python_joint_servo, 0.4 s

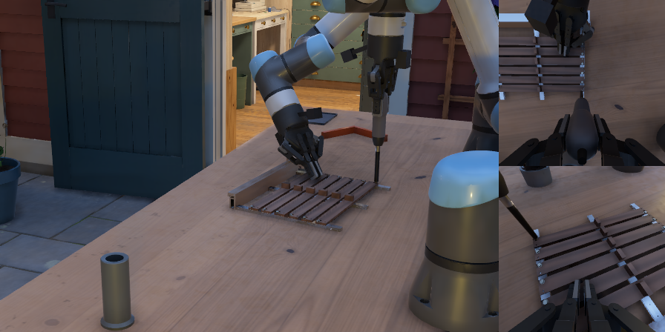R joints 16 27 106 103 63 38, 433 -58 38, -56 33 -76, 50 86 0, 6. L joints 51 11 101 112 90 43, 293 -88 195, 0 0 -100, -14 -99 0, 34. Camera 13 1418 513, 35 -89 -29, -93 -37 1
right.servo_j([0.279, 0.474, 1.855, 1.798, 1.091, 0.672])
right.gripper.move(0.006)
left.servo_j([0.897, 0.184, 1.766, 1.950, 1.566, 0.754])
left.gripper.move(0.034)

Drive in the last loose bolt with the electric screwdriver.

right.servo_j([0.280, 0.477, 1.859, 1.808, 1.092, 0.673])
right.gripper.move(0.008)
left.servo_j([0.894, 0.198, 1.750, 1.947, 1.568, 0.751])
left.gripper.move(0.024)
